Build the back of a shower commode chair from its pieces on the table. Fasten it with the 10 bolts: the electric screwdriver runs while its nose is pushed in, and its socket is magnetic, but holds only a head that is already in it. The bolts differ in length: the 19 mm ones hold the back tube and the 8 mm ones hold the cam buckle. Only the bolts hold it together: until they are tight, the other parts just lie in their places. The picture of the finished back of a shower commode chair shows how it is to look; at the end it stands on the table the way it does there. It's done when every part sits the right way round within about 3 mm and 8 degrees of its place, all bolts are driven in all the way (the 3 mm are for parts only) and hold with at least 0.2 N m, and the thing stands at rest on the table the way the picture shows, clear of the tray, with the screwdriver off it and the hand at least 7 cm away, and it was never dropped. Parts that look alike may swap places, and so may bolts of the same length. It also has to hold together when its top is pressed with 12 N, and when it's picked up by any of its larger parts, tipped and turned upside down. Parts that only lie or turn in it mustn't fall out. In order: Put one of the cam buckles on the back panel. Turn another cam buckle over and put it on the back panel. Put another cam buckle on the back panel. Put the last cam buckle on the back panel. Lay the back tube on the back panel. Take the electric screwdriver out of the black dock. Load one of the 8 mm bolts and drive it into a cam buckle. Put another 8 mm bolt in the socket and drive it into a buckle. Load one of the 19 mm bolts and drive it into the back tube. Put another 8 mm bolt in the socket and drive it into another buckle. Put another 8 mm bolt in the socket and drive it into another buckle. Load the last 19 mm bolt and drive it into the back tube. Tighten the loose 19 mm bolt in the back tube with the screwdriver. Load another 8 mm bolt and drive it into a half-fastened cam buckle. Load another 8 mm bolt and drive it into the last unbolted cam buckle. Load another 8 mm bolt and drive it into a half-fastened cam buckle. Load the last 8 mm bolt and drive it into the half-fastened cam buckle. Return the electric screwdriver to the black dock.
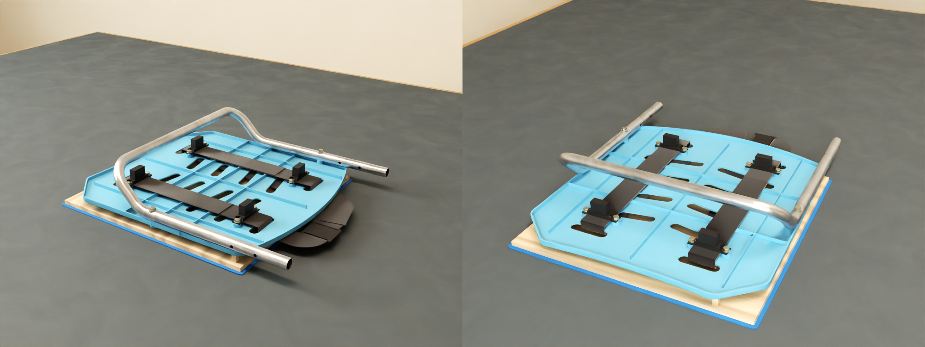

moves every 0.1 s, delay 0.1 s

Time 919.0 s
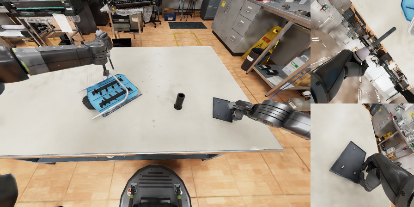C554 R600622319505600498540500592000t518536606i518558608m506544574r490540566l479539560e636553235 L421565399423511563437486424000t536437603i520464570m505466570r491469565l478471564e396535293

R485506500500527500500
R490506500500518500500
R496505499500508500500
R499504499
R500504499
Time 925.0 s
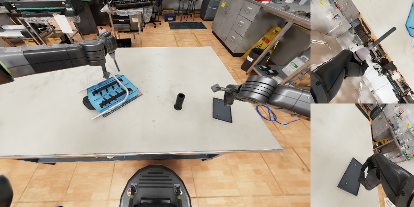C554 R585601332519598497524498597000t518540606i519553608m506544564r490542557l478541552e630547258 L434561389436519574424491436000t536437603i520464570m506466570r491469565l478471564e391531287

R471460526499470491500 L526494480497510493500i501490485
R470469523501468491500 L527496482497510493500r499487488
R469480518502467491500 L528496484498511493500
R469488515503466492500 L528498484498511493500e497498497
R470493512504466492500 L527499485498512493500
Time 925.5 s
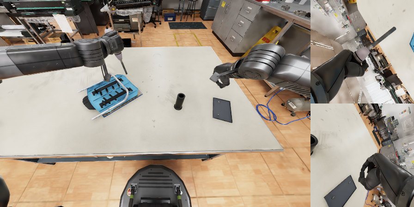C554 R573587343531595508479499598000t518540606i519553608m506544564r490542557l478541552e626543265 L446560382450527582414497449000t536437603i520464570m506466570r491469565l478471564e389531285

R470497510505466492500e495497508 L527501486497512493500
R469499508506467492500i501495497 L528504488497512492500
R468500506506467493500 L529506489497513492500
R469498503507467494500 L527505488497512493500e500504502
R469499500507466495500e497501503 L525506484498511494500
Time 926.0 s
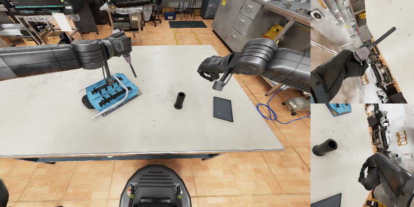C554 R559584349532589532431499572000t518540606i519553608m506544564r490542557l478541552e624541269 L460560376470535589406506466000t536437603i520464570m506466570r491469565l478471564e388531284

R469500498508466495500 L524508480498509495500
R469498497509466496500 L523505479498508495500
R469505494509467497500 L521510477497508495500m499488489
R468504493509467498500 L519509477498507496500
R467506489510467499500 L518507475499506496500
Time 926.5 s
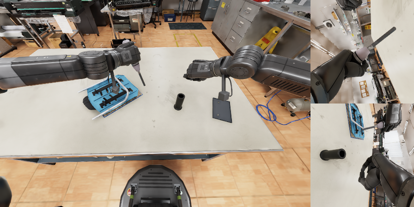C554 R544586351514581557403499525000t518540606i519553608m506544564r490542557l478541552e623544272 L472566369487539591403513481000t536437603i520464570m505466570r491469565l478471564e387536286

R466510482510466499500 L518507474499505497500
R465517476510466501500 L518507473499505497500
R466523470509468502500 L519507473498505497500
R466528465508470503500e496526505 L518508474498506497500
R467529463508471503500 L517508478498505497500
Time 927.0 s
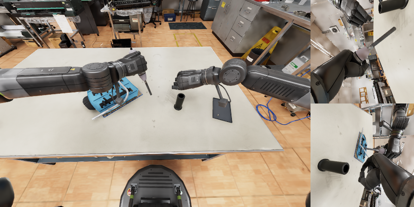C554 R525593341477571567405499468000t518540606i519553608m506544564r490542557l478541552e621553275 L482571356498541591402518490000t536437603i520464570m505466570r491469565l478471564e387542286

R466529463507471504500 L515510480499504497500
R465530464507471504500t500502499 L514510482499503498500
R468528468507474504500 L511510485499503499500
R473524473506478503500 L509509488499502499500
R482516481504484502500e489516507 L506509492
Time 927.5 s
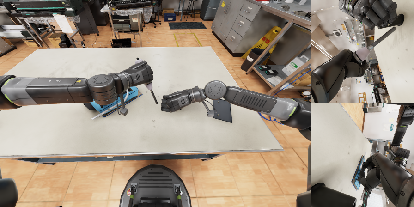C554 R508607325445561557429500430000t518540606i519552608m506544564r490542557l478541552e616568278 L489576347505542590402521496000t536437603i520464570m505466570r491469565l478471564e388547288

R491508490 L504507495r498488487
R497502496501497500500 L502505496m500488488
L501502497
R500499499 L501500498
hold
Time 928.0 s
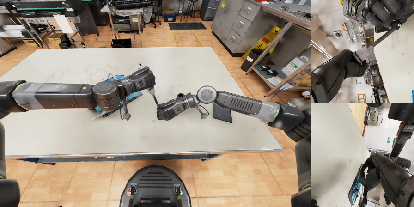C554 R504610321438559552436501423000t518540606i519552608m506544564r490542557l478541552e614570279 L490579346506542590402522496000t536437603i520464570m505466570r491470565l478471564e389550289

R500498499
hold
Lr499487488
hold
L499497499
L498493501499499501500
L495488504499498502500
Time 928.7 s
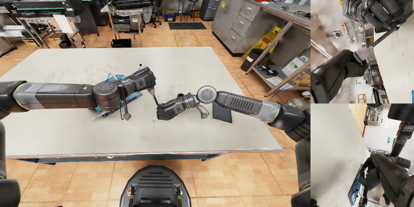C554 R504610321438559552436501423000t518540606i519552608m506544564r490542557l478541552e614570279 L490579346506542590402522496000t536437603i520464570m505466570r491469565l478471564e389549289

R500500499 L486483511500495503500
L477480519500493504500m500488489e494478492
L468478525500492505500
L464478526499491505500
L459479519499488507500i502490485
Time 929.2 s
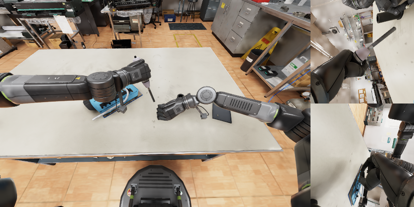C553 R504611322438559552436502423000t518540606i519552608m506544564r490542557l478541552e614571280 L483573353496542591402517488000t536437603i520464570m506466570r491469565l478471564e387543287

L456479510500485509500e491477486
R500498499 L454481499500482511500
L454486490500481511500
L460490477500481511500i501490485e493486487
L468496467500483510500
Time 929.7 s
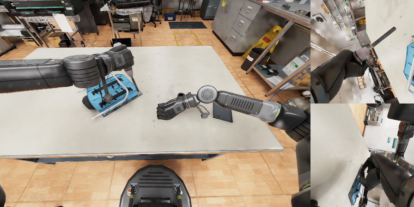C554 R504609321438559552436501423000t518540606i519552608m506544564r490542557l478541552e614569279 L459563356466539586407501463000t536437603i520464570m506466570r491469565l478471564e381531277

L478500464500486508500
L486502469500490505500
L493501481499494503500
hold
hold
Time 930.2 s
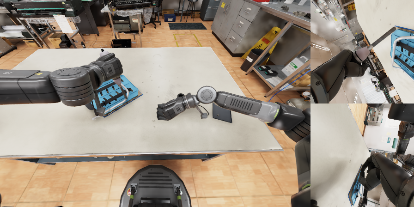C554 R504610322438559552436501423000t518540606i519552608m506544564r490542557l478541552e614570280 L450564344449534579415493448000t536437603i520464570m506466570r491469565l478471564e380531276

L501498498
hold
hold
Lr498487488
L501498499500500499500
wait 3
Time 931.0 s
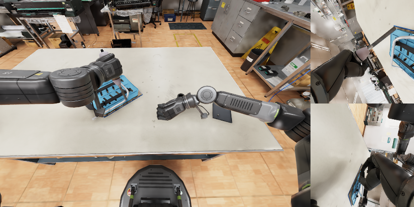C554 R504610322438559552436501423000t518540606i519552608m506544564r490542557l478541552e614570280 L450564343448534578415493447000t536437603i520464570m506466570r491469565l478471564e381531276

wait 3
R500500499499500499500
R500502500496500495500
R499505500493500490500
R498509501488500485500
R497512500485500481500
R497513501483500478500
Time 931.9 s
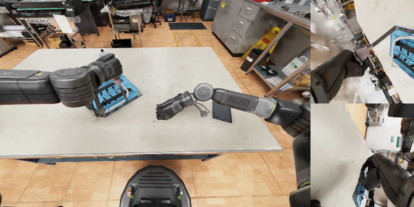C554 R504614322447572545437502423000t518540606i519552608m506544564r490542557l478541552e608566286 L450564343448534578415493447000t536437603i520464570m506466570r491469565l478471564e381531276

R498514501482500477500e466481530
R498514501482500477500
R498514501483500478500
R497514500485500480500t500503499
R498514500487500484500
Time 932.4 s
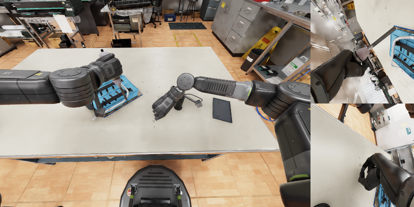C554 R504621321475594522437502422000t518540606i519552608m506544564r490542557l478541552e595560297 L450564343448534578415493447000t536437603i520464570m506466570r491469565l478471564e381531276

R499512500492500490500
R500508500t500502500i501497498
Rt500501500i500499499
Rt500499500i500501500
Rt500498500i500502500 Lr499487489l500488483
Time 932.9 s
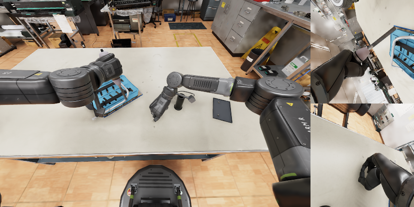C554 R504626321490599510438502422000t518540607i519553608m506544564r490542557l478541552e586560301 L450564343448534578415493447000t536437603i520464570m506466570r491469565l478471564e381531276

Rt500497500i500502500
Rt500496500i499505500m500499503r500500502l500499502
Rt500498500m500500506l500500503
R501499499t500499500m500500503r500499506l500500503
Rm500498504l500500503
